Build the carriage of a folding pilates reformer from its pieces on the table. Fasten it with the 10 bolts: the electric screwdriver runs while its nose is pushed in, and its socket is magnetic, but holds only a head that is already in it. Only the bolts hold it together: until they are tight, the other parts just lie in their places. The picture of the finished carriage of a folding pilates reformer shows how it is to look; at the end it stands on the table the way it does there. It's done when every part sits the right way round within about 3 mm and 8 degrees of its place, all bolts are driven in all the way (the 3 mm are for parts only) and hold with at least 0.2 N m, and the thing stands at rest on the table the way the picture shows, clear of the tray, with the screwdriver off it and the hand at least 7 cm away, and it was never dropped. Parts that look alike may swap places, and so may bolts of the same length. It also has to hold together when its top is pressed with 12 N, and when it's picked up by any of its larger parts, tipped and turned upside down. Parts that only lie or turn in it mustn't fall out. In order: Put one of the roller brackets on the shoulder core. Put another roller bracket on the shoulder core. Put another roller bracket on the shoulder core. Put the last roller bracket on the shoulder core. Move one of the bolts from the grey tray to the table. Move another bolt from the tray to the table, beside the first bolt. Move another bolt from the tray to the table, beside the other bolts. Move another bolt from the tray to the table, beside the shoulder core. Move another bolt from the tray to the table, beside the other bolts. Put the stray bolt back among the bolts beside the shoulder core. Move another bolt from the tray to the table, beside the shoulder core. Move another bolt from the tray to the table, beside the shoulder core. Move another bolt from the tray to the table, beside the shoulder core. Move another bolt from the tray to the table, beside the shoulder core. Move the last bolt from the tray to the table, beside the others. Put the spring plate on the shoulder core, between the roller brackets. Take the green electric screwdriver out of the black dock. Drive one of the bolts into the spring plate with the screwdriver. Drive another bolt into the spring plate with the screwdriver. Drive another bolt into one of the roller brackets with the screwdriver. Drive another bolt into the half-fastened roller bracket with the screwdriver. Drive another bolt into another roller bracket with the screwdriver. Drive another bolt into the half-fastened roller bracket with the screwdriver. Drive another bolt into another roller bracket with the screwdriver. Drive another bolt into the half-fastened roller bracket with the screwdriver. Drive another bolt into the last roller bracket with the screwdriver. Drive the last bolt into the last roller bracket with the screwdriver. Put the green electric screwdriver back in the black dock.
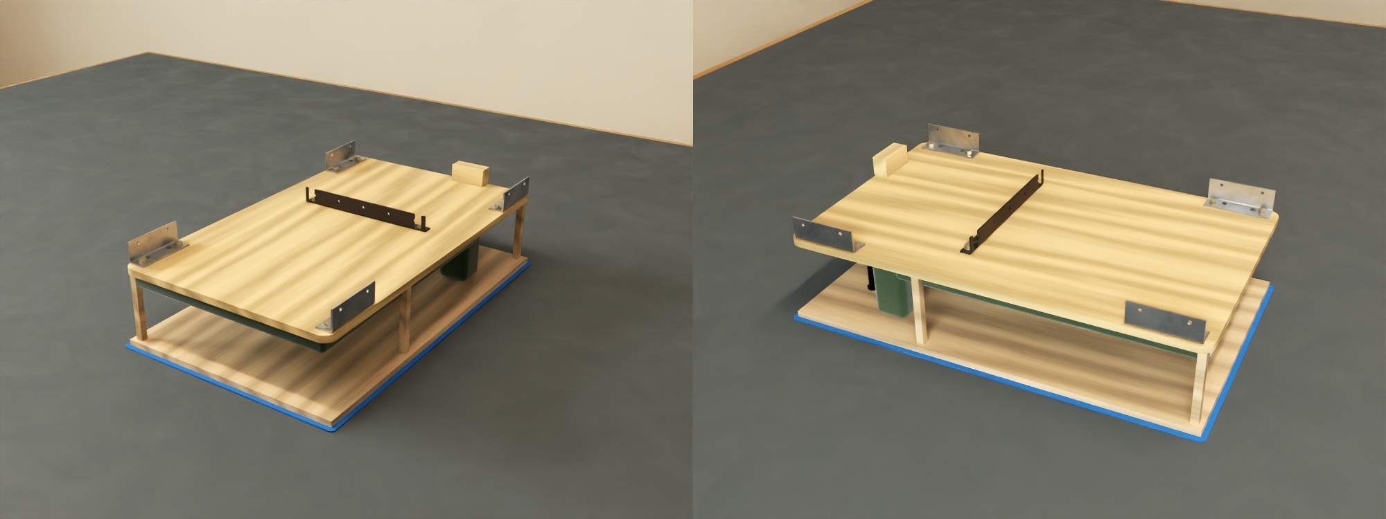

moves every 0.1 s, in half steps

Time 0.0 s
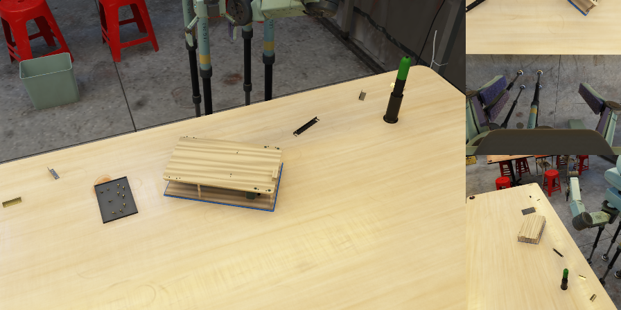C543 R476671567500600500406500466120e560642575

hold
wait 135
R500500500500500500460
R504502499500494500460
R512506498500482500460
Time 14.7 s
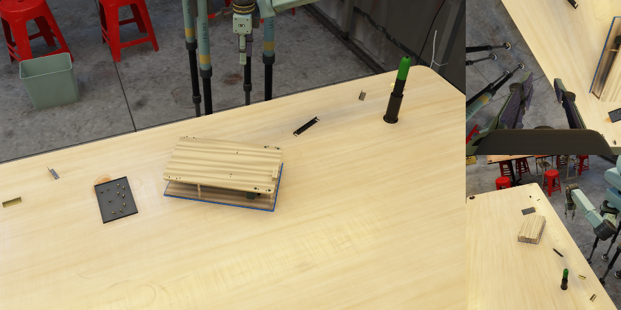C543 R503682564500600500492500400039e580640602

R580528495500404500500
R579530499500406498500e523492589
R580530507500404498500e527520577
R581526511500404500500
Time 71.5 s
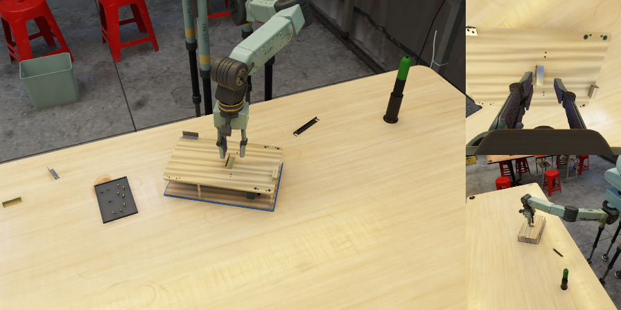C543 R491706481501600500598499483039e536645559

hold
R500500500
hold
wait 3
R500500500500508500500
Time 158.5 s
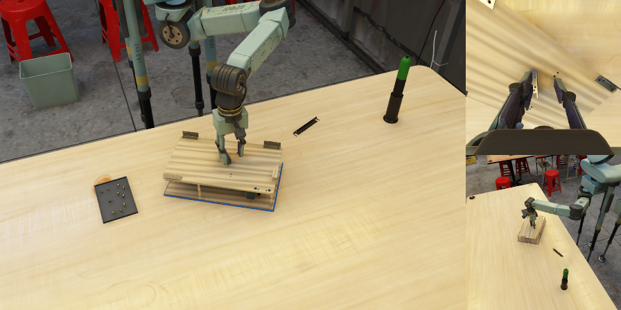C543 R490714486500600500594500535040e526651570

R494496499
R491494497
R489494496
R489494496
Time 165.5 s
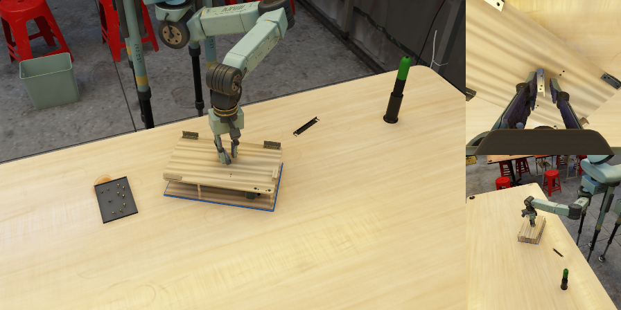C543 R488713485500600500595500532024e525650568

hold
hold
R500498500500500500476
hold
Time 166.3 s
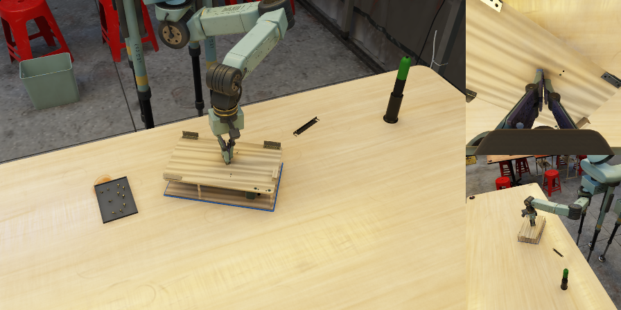C543 R487713485500600500595500531001e525650568

hold
hold
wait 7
R500494502
R498486502500504500500
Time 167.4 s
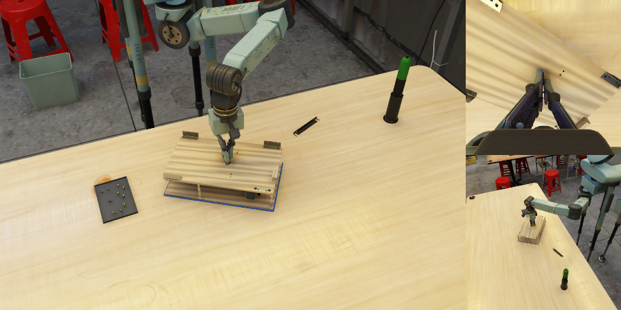C543 R487713485500600500595500531000e525650568

R500472498500514500500
R503464493500528500500
R511464484502548500500
R522470472502566500500
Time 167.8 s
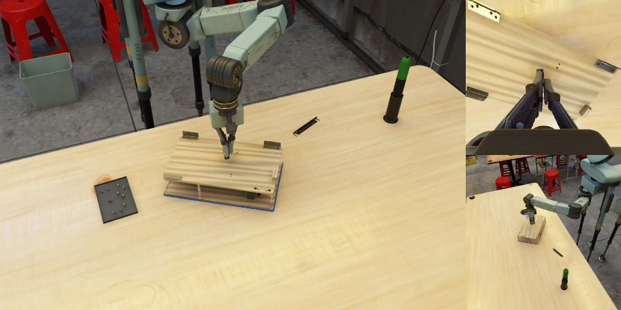C543 R488706484500600500599500512000e524649567

R531482458500582500500
R540492449500590500500
R543496444500596500500
R545498444498598500500
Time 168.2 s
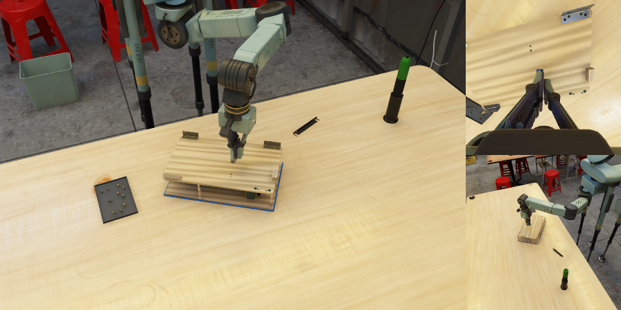C543 R496703474499600501588501452000e522653560

R545498444498598498500
R543498444498596498500
R543500442498598498500
R541502444498594498500
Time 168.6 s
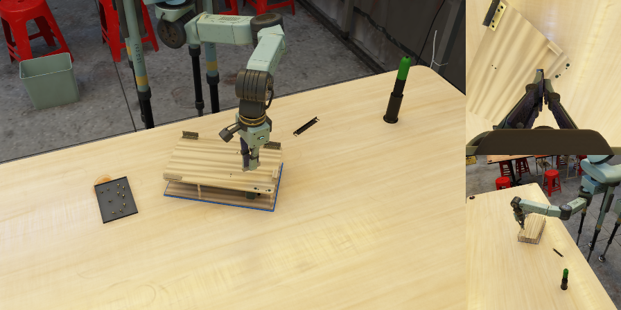C543 R505703463499600501537501407000e517657551

R540504451500586498500
R533504458500572498500
R522504472498550498500
R511502484498532498500
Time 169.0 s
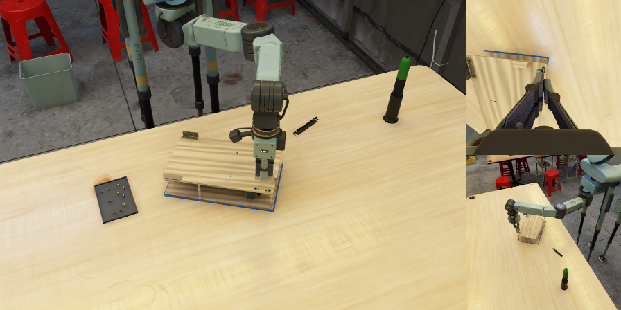C543 R512704454499600501486501401000e511659543

R505500491498516498500
R501500496
hold
hold
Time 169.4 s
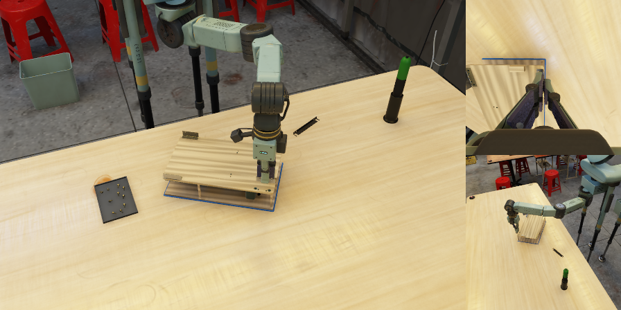C543 R512704453500600500479500402000e510659542

hold
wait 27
R498504500
R496508501
R494514501
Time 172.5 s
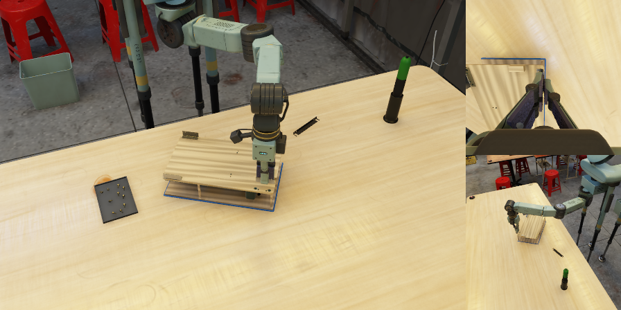C543 R512705453500600500480500402000e510659542

R492520501
R492524501
R492526501
R494522501
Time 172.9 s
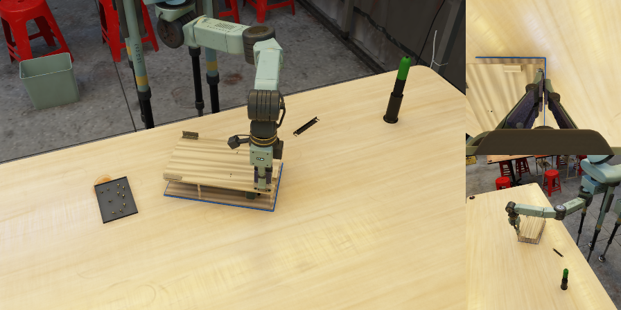C543 R510710453500600500480500402000e512661543

R498518500
R500514502
R500512502
R500510500
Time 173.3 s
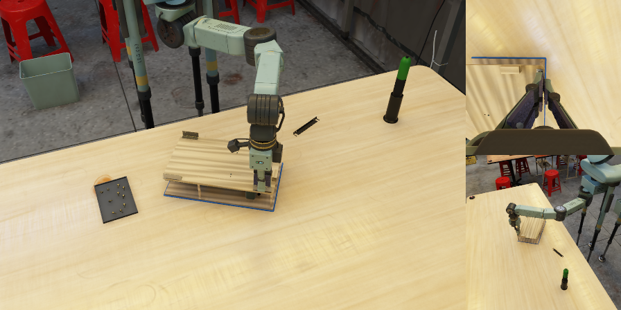C543 R510713454500600500480500402000e512663543

R500508500
R500510500
hold
R500508500
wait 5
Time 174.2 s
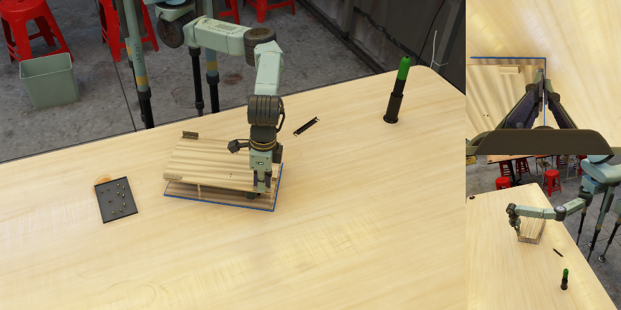C543 R510713454500600500480500402000e512663543

R500508500500502500514
R500508500500500500508
hold
hold
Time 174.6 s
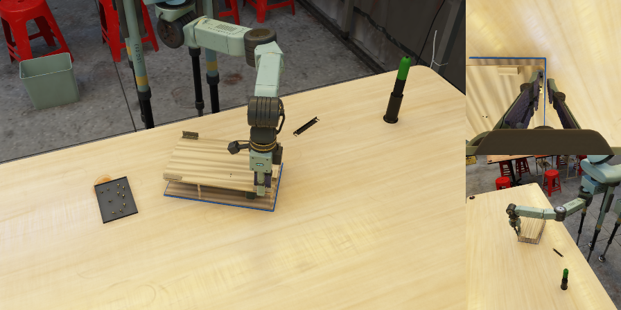C543 R510714454500600500480500402014e513664543

R500500500500502500516
R500496500
R500490502
R500480502
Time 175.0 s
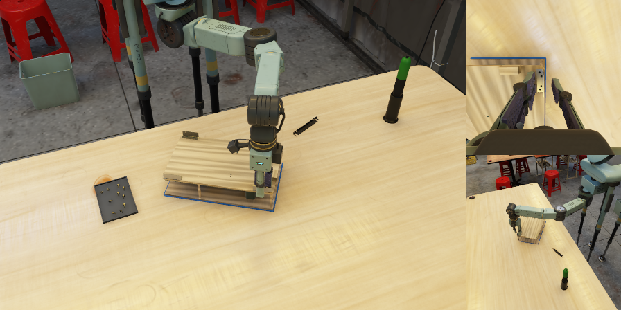C543 R510713454500600500479500402030e513663543

R502470500
R502464498
R500466498
R498470500
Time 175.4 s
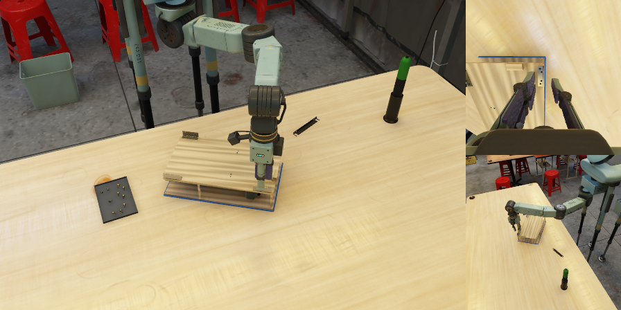C543 R510706454500600500479500402030e511660543

R496476503
R498486502
R500494500
hold
hold
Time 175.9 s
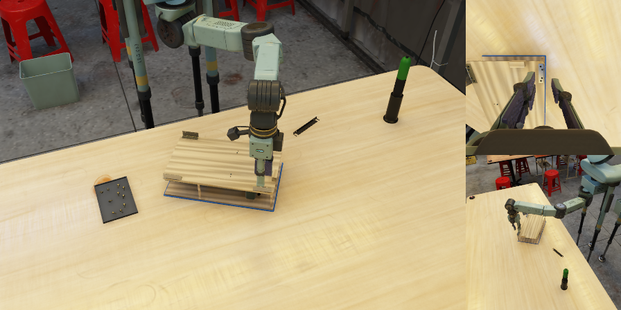C543 R510703454500600500479500402030e511658543

hold
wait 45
R492500499500502500482
R480502499500504500500
R457504499500512500500
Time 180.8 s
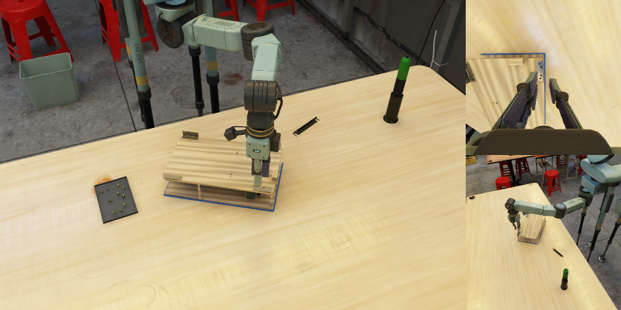C543 R508703454500600500477500403022e511658543

R431504500500520500500
R407500502500526500500
R395498504500530500500
R389496503500534500500
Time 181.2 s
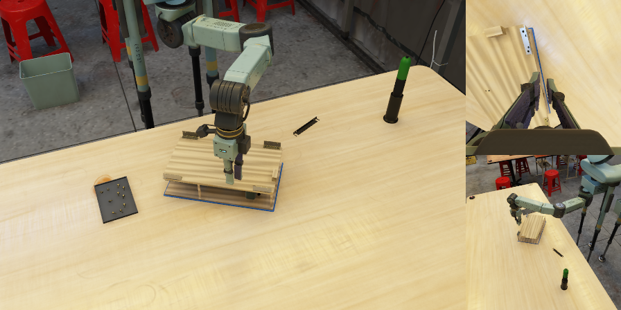C543 R488704454500600500458500409012e509658541

R388496499502534500500
R384496497502536500500
R380498500500536500500
R383500502500534502500
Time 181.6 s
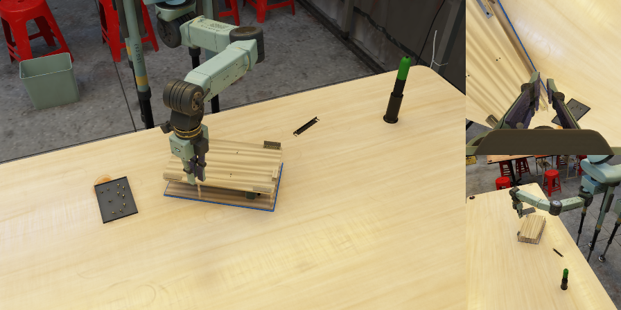C543 R464703454501600500437500422012e503657535

R382500500500534502500
R380502496500536502500
R380504498500536500500
R382506498500534500500
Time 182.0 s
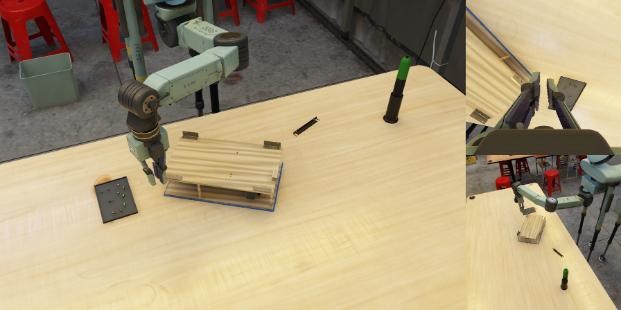C543 R439704454501600500419501441012e492657528

R386504497500534500500
R392504496500532502500
R400504499500530502500
R421506501498524500500
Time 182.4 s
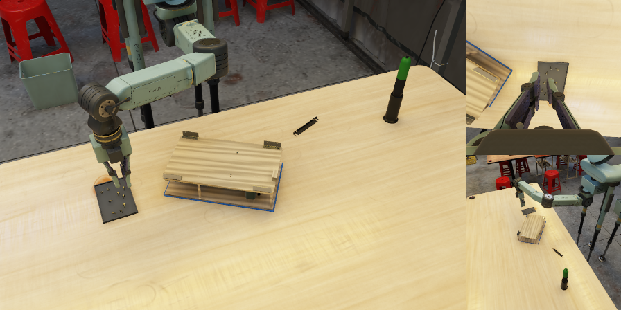C543 R418705453500600501408501460012e478658521

R443506501498516500500
R465506500500508500500
R486504498500504500500
hold
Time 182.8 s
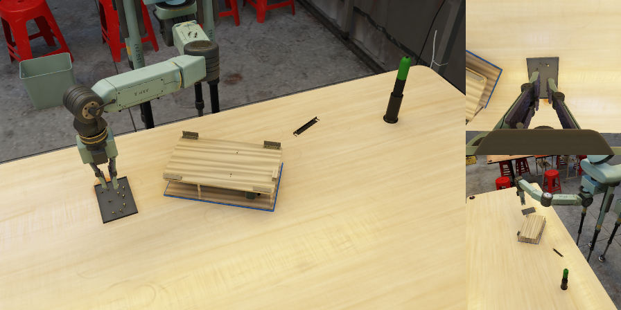C543 R411706453501600500406501466012e472659519

hold
hold
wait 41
R502506500500502500500
R504516497500506500500
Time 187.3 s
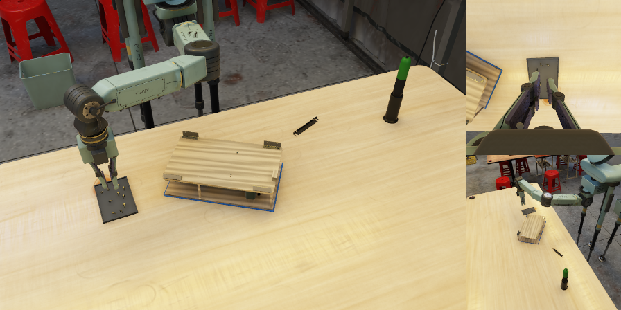C543 R412706453500600500406500466012e472659519

R509532494500512500500
R514548489500518502500
R516558489500522502500
R515558493500524500500
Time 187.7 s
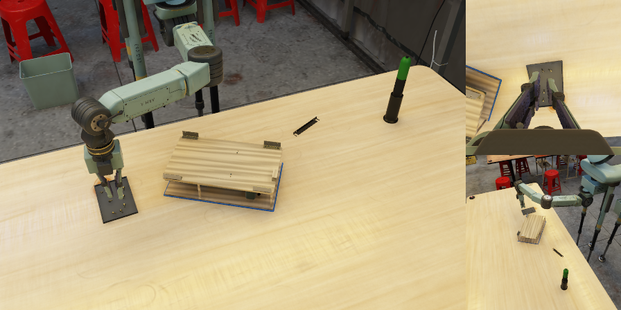C543 R414715452500600500403500477012e474663518

R511548494500520500500
R509534494500516500500
R505520495
R502510498500504500500
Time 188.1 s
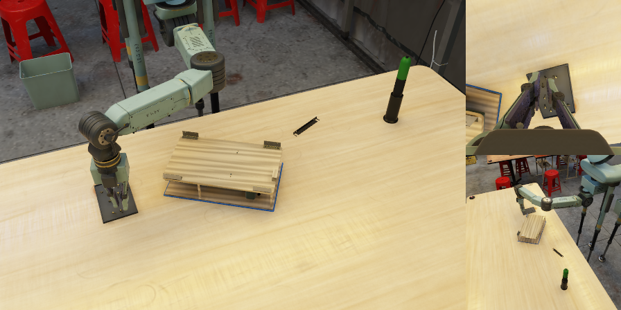C543 R416723451500600500401500489012e475668518

hold
hold
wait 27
R500500502
R501504506500498500500
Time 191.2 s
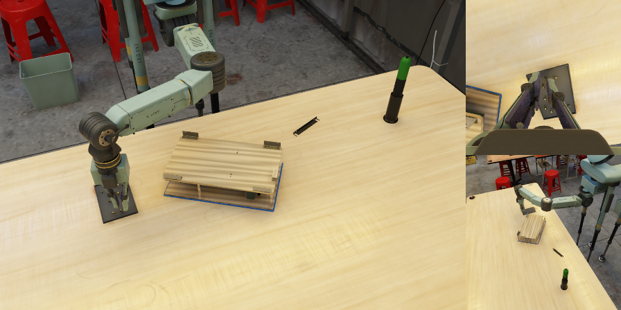C543 R416723451500600501401500489012e475668518

R500508514500496500500
R497512521500494500500
R496516527500494500500
R497522529500494500500
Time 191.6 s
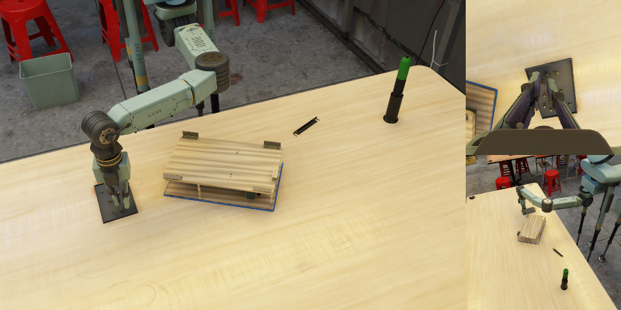C543 R416726455500600500401500485012e479669519

R498522525500494500500
R495520517500496500500
R496516511e504516501
R499514506
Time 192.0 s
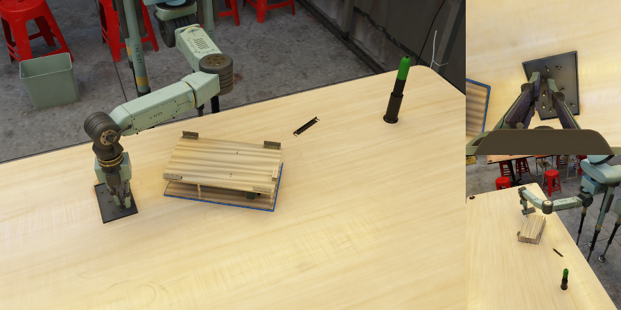C543 R415730459500600500401500483012e481671520

R502510502
R502504500
hold
hold
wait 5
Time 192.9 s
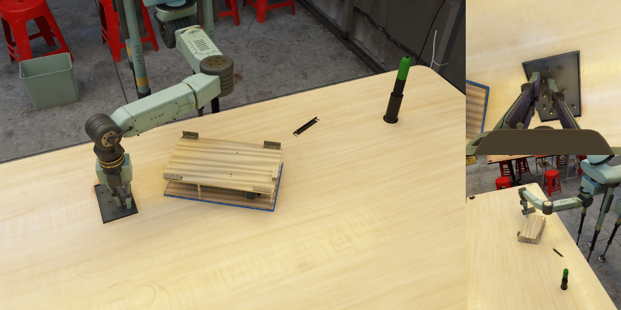C543 R415731459500600500401500483012e481672520

hold
R500502498
hold
R502504500
hold
R502506500
hold
R500506500
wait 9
R502506500500498500494
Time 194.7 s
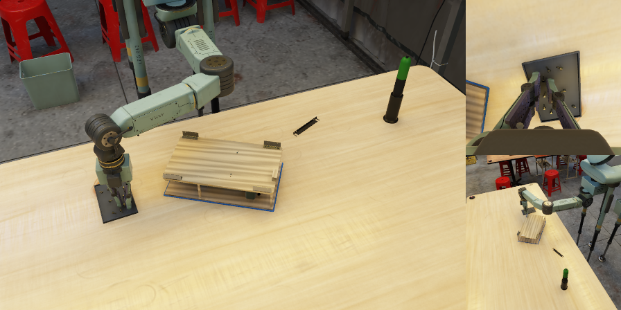C543 R415731459500600500401500483012e481672520

R502506500500498500494
R500506500500500500489
hold
hold
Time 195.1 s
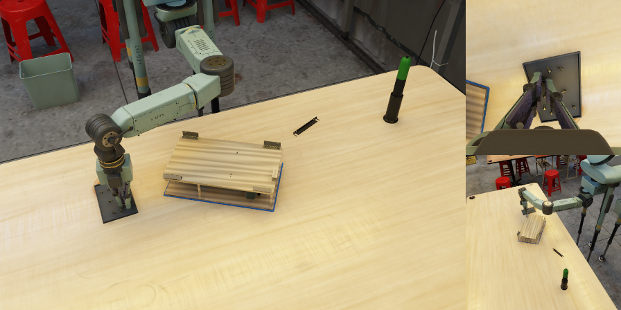C543 R415731459500600500402500482006e482672520

hold
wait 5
R498500500
R498494502
R503478506
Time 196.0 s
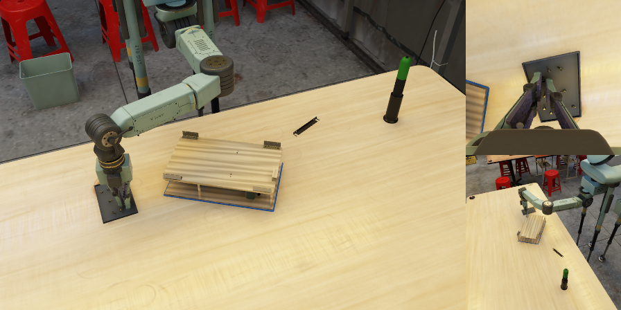C543 R415731459500600500402500483006e481672520

R512460512500502500500
R522446525500506500500
R531440539500508500500
R542436554502510500500
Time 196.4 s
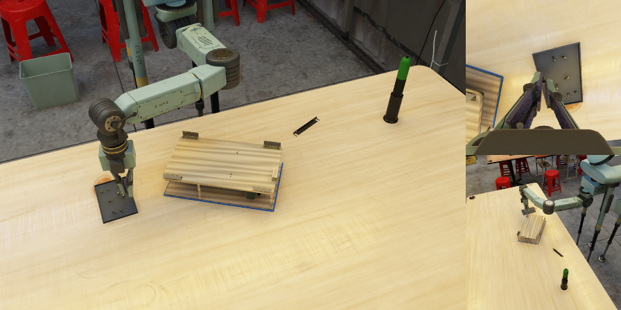C543 R419721464500600499401500486006e487667523

R551438564502510500500
R561444573502512500500
R564452576502512500500
R568460580502512500500
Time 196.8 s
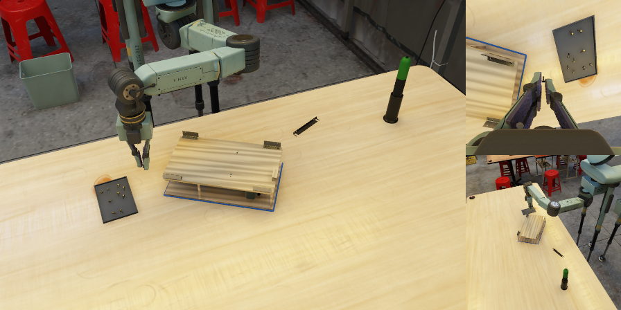C543 R431709478500600499400500494006e501661534

R570468579502512500500e571480569
R573478585504512499500e571468583
R572486589504512499500
R570496592502512500500
